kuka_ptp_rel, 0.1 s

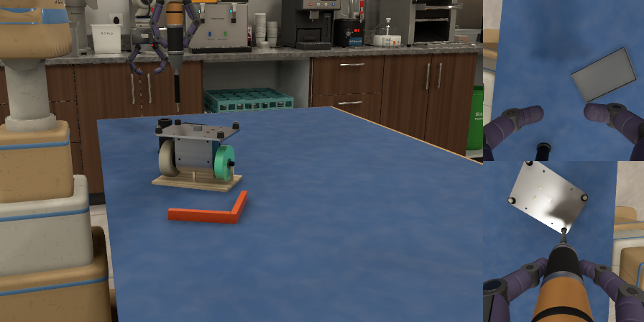R joints 130 34 -117 115 -72 27 -5, 357 -251 1075, 0 2 -100, -99 12 0, 29, tips 0 -23 146, 0 23 146. L joints 105 32 -112 117 -71 4 10, 345 229 946, 1 -1 -100, 95 31 0, 39, tips 0 28 130, 0 -28 131. Torso joints 548. Base. Camera 157 -1473 1139, 27 92 -27, 96 -28 0

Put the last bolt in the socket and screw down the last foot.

R: GRIP(14.3)
L: PTP_REL {A1 0.31, A2 0.30, A3 0.17, A4 0.59, A5 -0.06, A6 -0.19, A7 -0.03}
L: GRIP(39.6)
